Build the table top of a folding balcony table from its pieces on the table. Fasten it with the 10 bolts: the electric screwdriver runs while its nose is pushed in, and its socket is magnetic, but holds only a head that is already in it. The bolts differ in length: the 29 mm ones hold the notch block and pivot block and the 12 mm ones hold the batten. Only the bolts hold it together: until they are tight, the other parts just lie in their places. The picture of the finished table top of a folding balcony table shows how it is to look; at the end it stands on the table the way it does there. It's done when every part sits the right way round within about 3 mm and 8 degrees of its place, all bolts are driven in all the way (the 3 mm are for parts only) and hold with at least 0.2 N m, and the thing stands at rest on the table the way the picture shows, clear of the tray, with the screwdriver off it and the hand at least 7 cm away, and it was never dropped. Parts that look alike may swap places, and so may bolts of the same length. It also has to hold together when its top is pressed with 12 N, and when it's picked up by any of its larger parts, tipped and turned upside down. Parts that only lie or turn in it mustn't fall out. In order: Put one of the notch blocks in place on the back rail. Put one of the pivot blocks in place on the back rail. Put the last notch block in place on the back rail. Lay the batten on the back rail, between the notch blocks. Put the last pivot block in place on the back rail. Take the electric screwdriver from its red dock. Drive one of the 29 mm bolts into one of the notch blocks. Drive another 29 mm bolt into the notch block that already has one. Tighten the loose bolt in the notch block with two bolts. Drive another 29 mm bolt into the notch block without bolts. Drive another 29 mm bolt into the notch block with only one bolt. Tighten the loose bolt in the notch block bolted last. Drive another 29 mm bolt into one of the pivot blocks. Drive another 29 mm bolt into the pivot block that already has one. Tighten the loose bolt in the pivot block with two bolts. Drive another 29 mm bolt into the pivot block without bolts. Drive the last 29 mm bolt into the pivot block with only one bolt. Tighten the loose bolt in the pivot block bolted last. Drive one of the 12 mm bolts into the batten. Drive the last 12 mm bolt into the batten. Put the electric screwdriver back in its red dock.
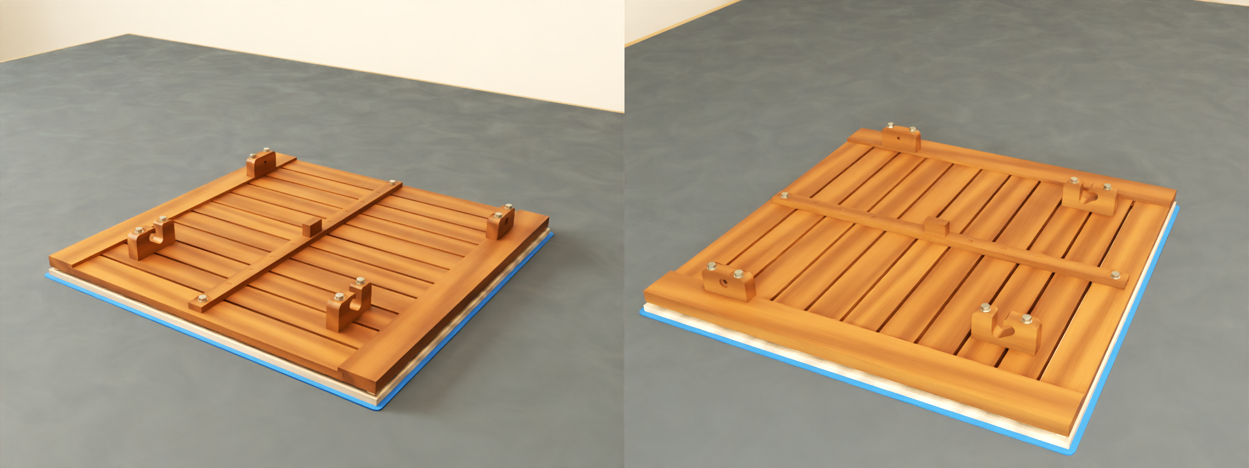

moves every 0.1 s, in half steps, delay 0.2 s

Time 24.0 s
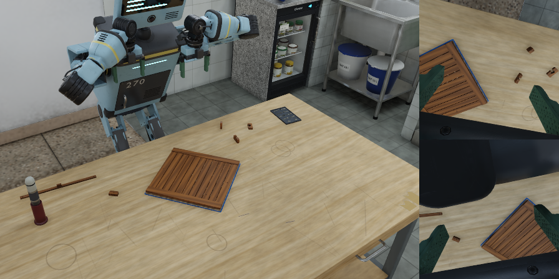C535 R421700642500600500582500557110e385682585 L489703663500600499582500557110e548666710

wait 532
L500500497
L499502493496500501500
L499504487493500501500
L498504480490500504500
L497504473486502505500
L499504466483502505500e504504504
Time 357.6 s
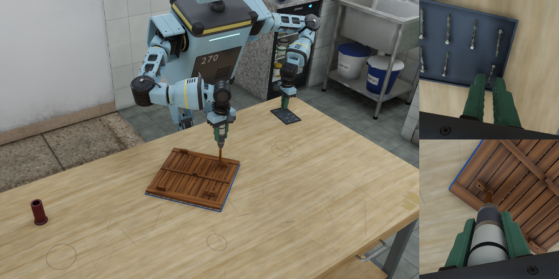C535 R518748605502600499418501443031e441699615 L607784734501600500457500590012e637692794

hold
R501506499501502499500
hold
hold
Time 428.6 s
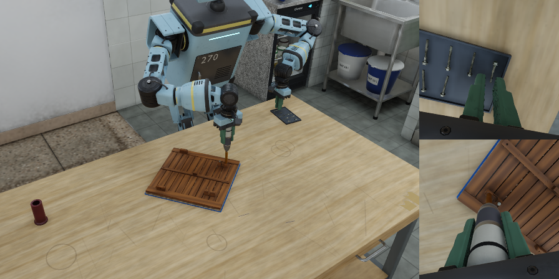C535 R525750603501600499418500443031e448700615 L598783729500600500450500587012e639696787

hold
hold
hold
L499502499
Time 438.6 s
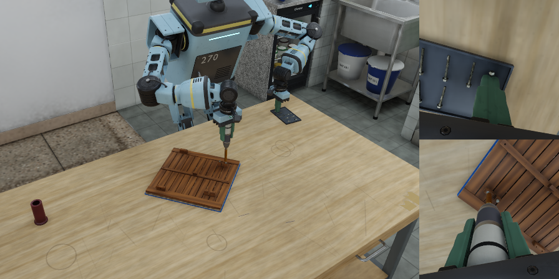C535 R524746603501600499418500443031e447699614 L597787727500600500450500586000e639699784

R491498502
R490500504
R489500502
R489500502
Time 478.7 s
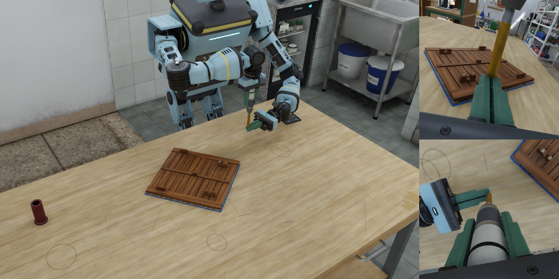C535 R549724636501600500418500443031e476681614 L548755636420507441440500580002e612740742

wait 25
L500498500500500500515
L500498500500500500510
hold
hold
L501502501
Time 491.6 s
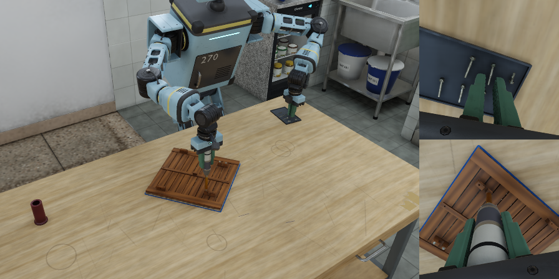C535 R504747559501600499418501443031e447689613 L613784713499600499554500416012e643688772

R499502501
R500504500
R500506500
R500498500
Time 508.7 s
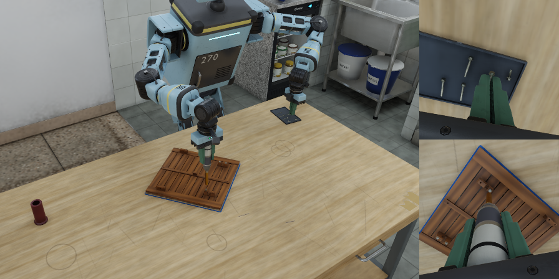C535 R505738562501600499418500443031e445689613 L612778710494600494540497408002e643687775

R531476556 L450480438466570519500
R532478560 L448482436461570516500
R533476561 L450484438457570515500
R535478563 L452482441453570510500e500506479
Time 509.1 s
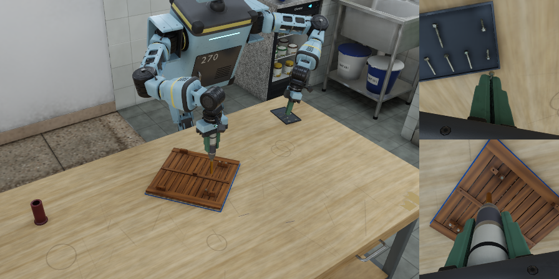C535 R510734571501600499418500443031e444688613 L603774698476595482498481402002e643686771

R536478564 L452478441449568508500
R535478566 L449478441446564506500
R533478564 L448480442442560504500
R533478564 L449480441439558501500
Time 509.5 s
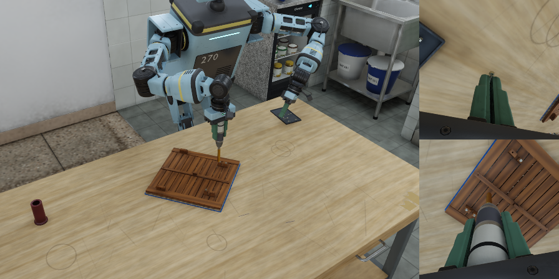C535 R517729585501600499418500443031e445687613 L592770685456583467455447428002e643689766

R535480563 L451480442436554498500e486568494
R533482561 L454480442434548495500
R532482560e523478496 L458484447434544495500
R531482558 L456482445432540493500
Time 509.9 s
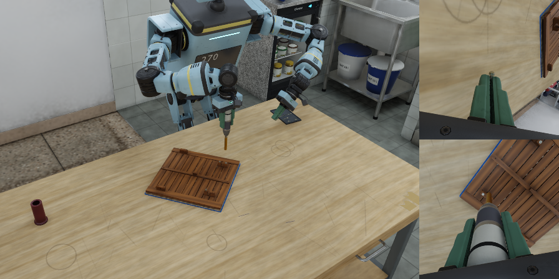C535 R525725599501600499418500443031e450687612 L581766672439565455434427482002e640702763

R532482560e530480497 L453482445427538490500
R533482564e534476499 L452480444423532489500
R532482565e535468501 L451478442421528487500
R532482565 L451476442420524486500
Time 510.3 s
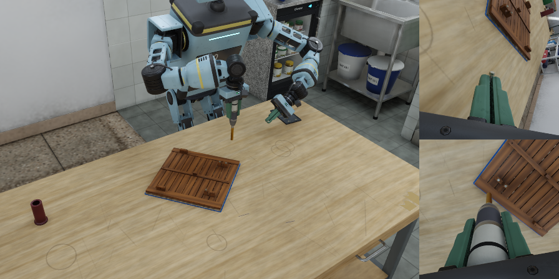C535 R531721612501600499418500443031e456682612 L572762660428543446433437539002e634718759

R535482563501500501500 L451476442420520486500
R536484561 L451480445430514488500
R536486559 L452486449442508490500
R535492554 L452492455461504492500
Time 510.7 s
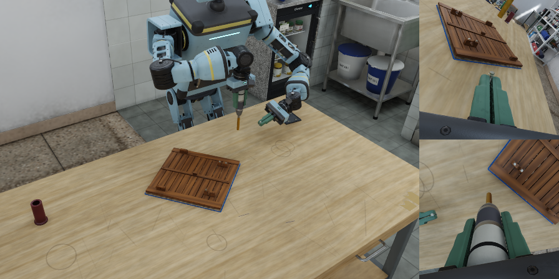C535 R539718626500600499418500443031e465678612 L561757647421517441439478576002e619736753

R533500543 L454498461479502495500
R527506530 L465500470
R520508517 L474502480
R512506508 L485500489
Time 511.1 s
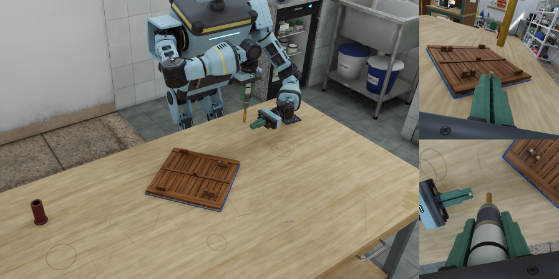C535 R546717637500600499418500443031e475678614 L551755638420506441441500581002e610743745

hold
R501498501
hold
hold
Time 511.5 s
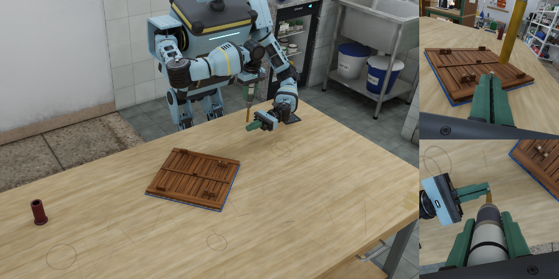C535 R548718638500600499418500443031e476679614 L549755636420507441441500580002e609743743

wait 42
R500500500
R502504496
R503508495e497496500
R505508493
R503506495
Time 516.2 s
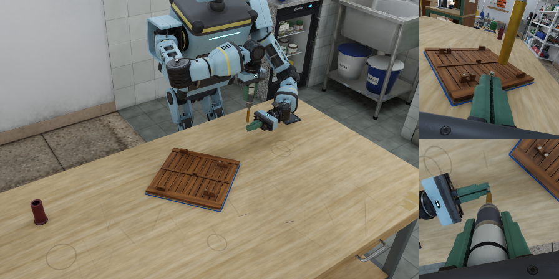C535 R549719638500600499418500443031e476679614 L549755636420507441441500580002e609743743

R502508496
R503506495
R503504495
R503504497
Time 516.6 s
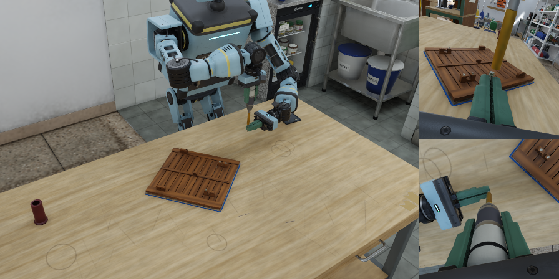C535 R549721637500600499418500443031e476679614 L549755636420507441441500580002e609743743

R501504499
R501502501
R501500504
hold
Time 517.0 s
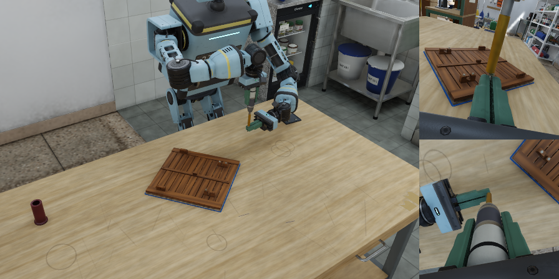C535 R550722636500600499418500443031e476679614 L549755636420507441441500580002e609743743

R497500503
hold
R496500501
R496500498
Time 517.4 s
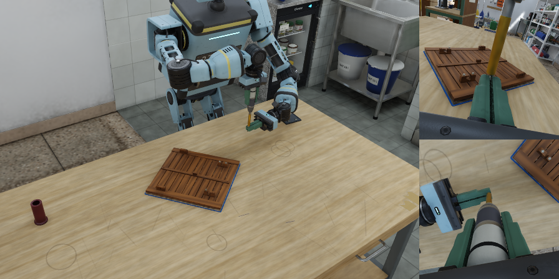C535 R550723637500600499418500443031e476680614 L549755636420507441441500581002e609743743

R497500497 L500498500
R499500496
R502500496 L500498500499500501500
hold
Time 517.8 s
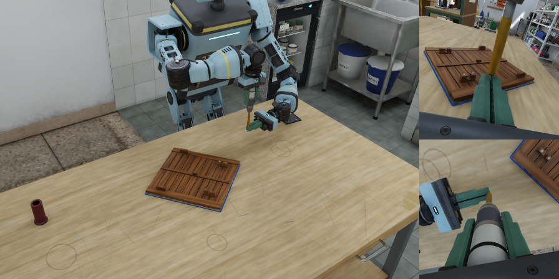C535 R549723636500600500418500443031e476680614 L549755636420507441441500580002e609743743

R503498500
R503500503
hold
R500502503
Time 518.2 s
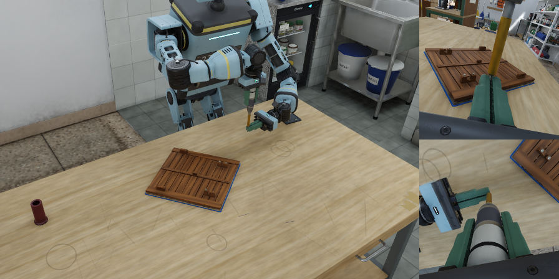C535 R549723636500600500418500443031e476680614 L549755636420506441440500580002e608743743

R497500503
R497500500
R497500497
hold
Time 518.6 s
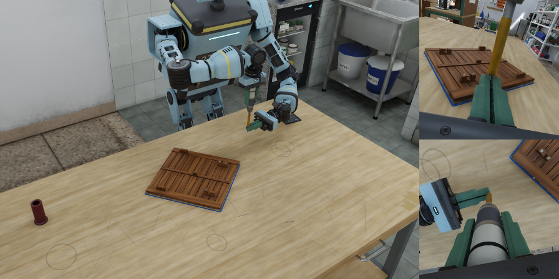C535 R549723637500600499418500443031e476680614 L549755636420506441441500580002e609743743

R500502497
hold
R501504501
R501506501
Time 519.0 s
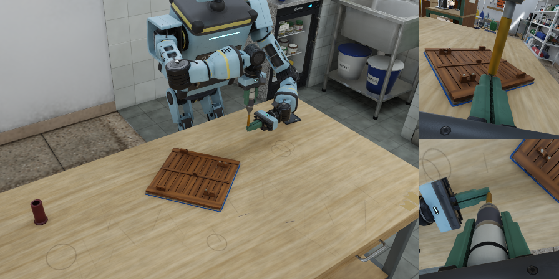C535 R549723636500600500418500443031e476680614 L549755636420507441441500580002e608743743

R501508501
R500510500
R501510501
R501510501
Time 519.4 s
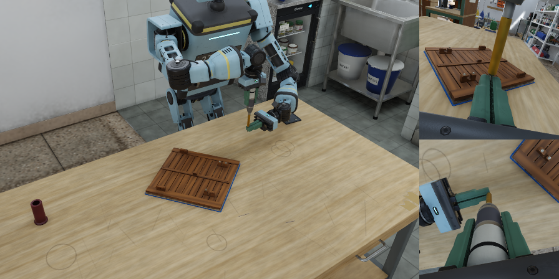C535 R549723636500600500418500443031e476680614 L549756636420507441441500580002e609743743

hold
R500502500
R499498499
R499498499
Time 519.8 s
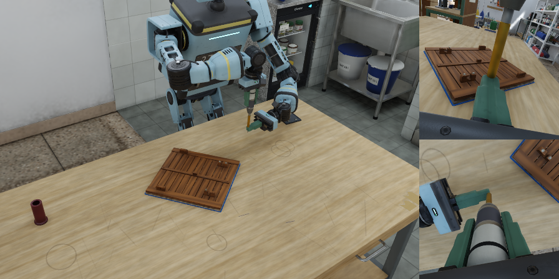C535 R550724637500600499418500443031e476681614 L549756636420507441441500580000e609743743

hold
hold
hold
hold
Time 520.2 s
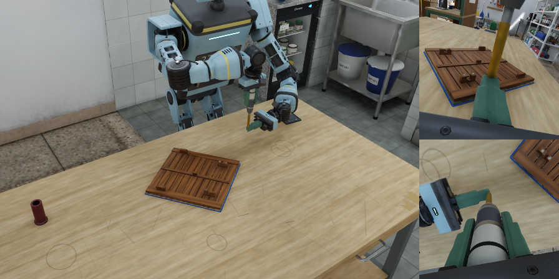C535 R549724636500600500418500443031e476680614 L549755636420506441441500580000e609743743

hold
hold
hold
hold
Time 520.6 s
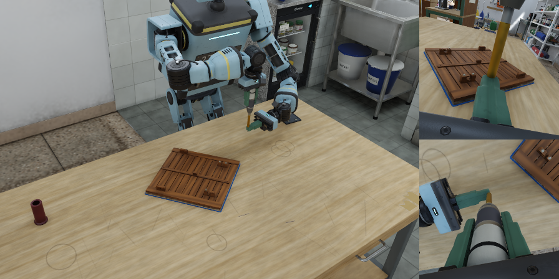C535 R549724636500600500418500443031e476680614 L549755636420506441441500580000e608743743

hold
hold
hold
hold
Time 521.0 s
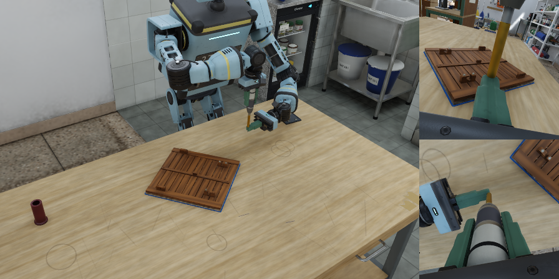C535 R549724636500600500418500443031e476680614 L549755636420507441441500580000e609743743

hold
hold
hold
hold
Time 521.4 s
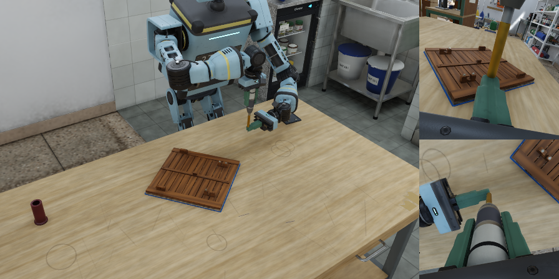C535 R549724636500600500418500443031e476680614 L549755636420507441441500580000e609743743

hold
hold
hold
hold
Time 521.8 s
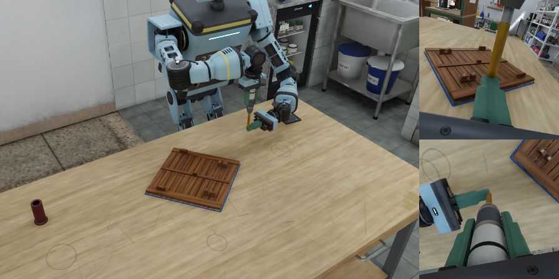C535 R549724636500600500418500443031e476680614 L549755636420507441441500580000e609743743

hold
hold
hold
hold
hold
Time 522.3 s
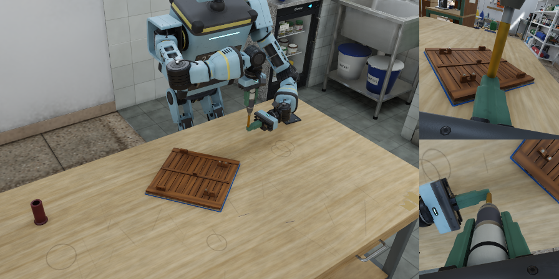C535 R549724636500600499418500443031e476680614 L549755636420507441441500581000e609743743

hold
hold
hold
hold
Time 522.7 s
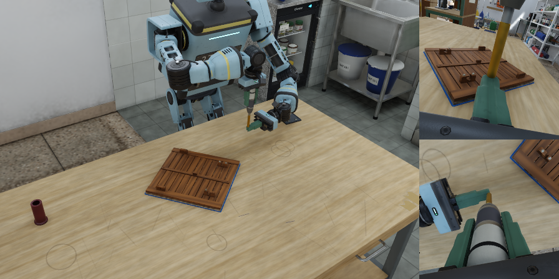C535 R549724636500600500418500443031e476680614 L549755636420507441441500580000e608743743

hold
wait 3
L500498500500500500514
L500500500500500500510
hold
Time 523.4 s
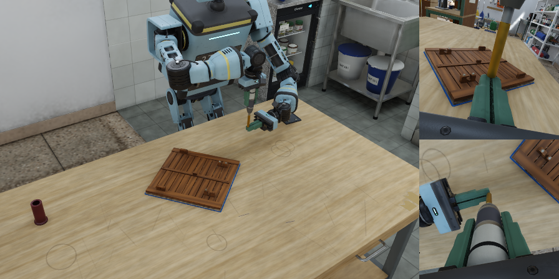C535 R549724636500600500418500443031e476680614 L549755636420507441441500580002e609743743

R500500503
hold
L504500504
L511500509
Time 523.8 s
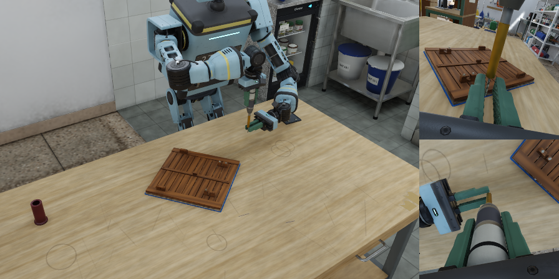C535 R549724636500600499418500443031e476680614 L549755636420507441441500580012e609743743

L526500520
L545500532
R499496499 L556500544507498502500
R499494496 L559500551520498504500
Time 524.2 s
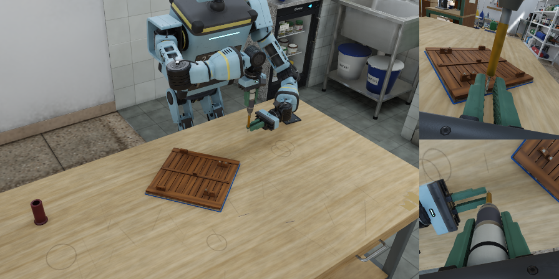C535 R549724636500600500418500443031e476681614 L553755639420507441441500580012e611742748

R490494482 L552504552538496506500
R481496464 L544508555555492510500
R469500439 L537514553567486512500
R459506418 L535520552576482513500
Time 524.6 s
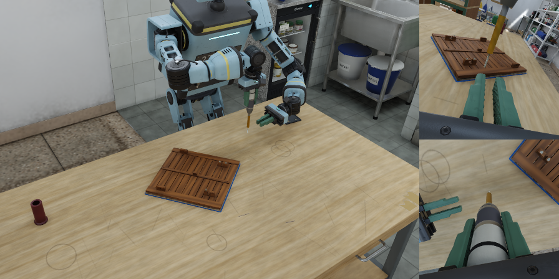C535 R548724634500600499418500443031e473680614 L564756650421516441439482577012e623733759

R453508408 L534520547577478511500
R450508405 L531520547574472511500
R453508408 L529518547570468510500
R458510414 L529516547566466508500e534424502
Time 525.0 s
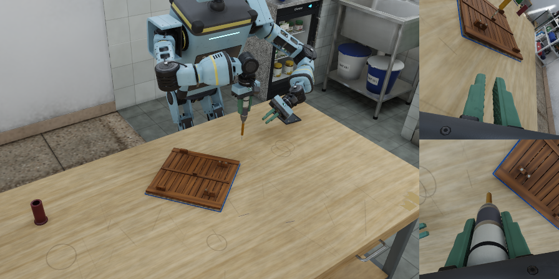C535 R539725616500600500418500443031e461681612 L572760661427541445433441545012e635715763

R462510416 L530514546563464508500
R462508416 L530514546561462505500e521434500
R461504417 L532514544559458503500
R458506420 L532514544556454503500
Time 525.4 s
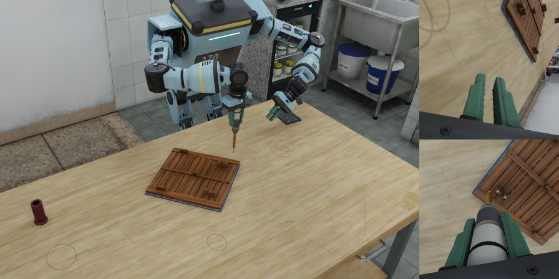C535 R530728597500600500418500443031e454682612 L578763671438562452432427494012e641700764

R455508420 L531514547555452502500
R454508415 L534512550555448499500
R450508408 L535514552555442496500
R453510411 L537518553553436493500
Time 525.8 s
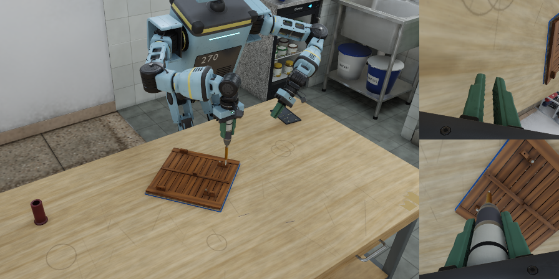C535 R521729579501600500418500443031e451683612 L585766681452579463444439444012e642693766

R462514421 L535518554549434491500e501486507
R474522440 L535516554545432487500
R484530464 L537514553540430485500
R492532483 L538516555538428482500
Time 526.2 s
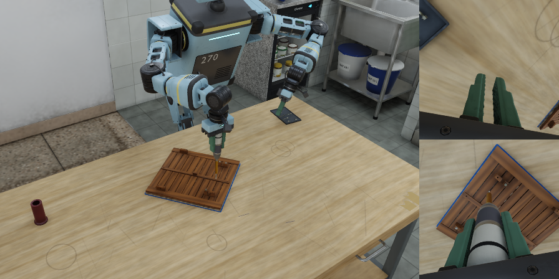C535 R511733560501600500418500443031e453683612 L593770692471593477479470407012e643690768

R497524494499500499500 L538514555534428481500
R501514499 L533518549527438482500e500502497
L525524537519452483500
L516532524513468488500
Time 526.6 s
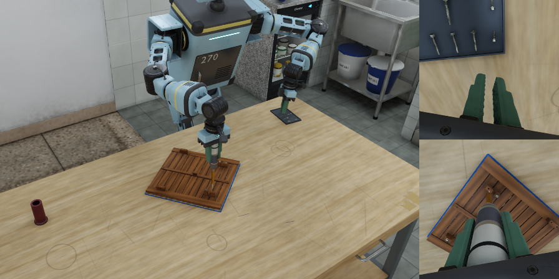C535 R510739557501600499418500443031e454685612 L601773704492599493528495404012e643691769

L508540512506484495500
L504536504501494499500
L500526503
L499514501
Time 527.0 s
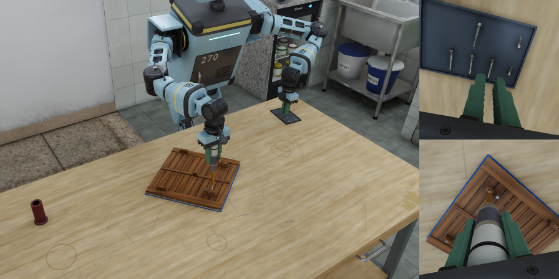C535 R510739557501600499418500443031e454685612 L604781709500600500547500412012e642694767

hold
hold
hold
hold
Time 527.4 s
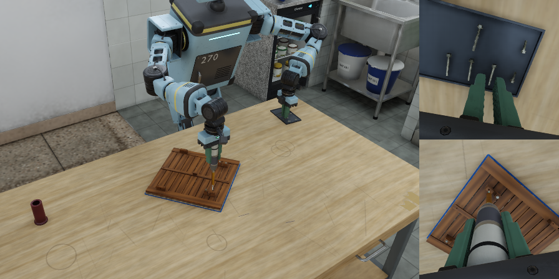C535 R510739557501600499418500443031e454685612 L604783709500600500547500412012e642695767

hold
hold
hold
hold
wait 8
